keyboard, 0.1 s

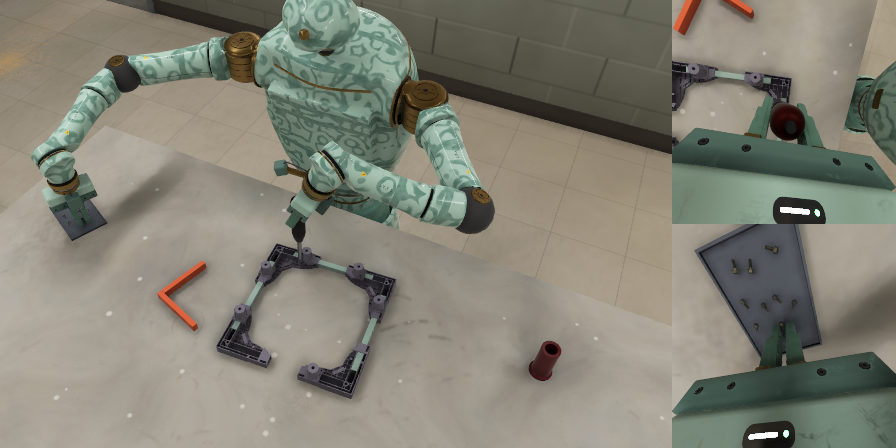R -654 1119 1020, 0 100 0, 83 -1 55, 7. L -91 959 883, -40 90 19, 44 0 90, 32. Base. Camera 1134, 0 74 67, 100 0 0

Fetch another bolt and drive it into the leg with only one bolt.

R> x7 L> x10
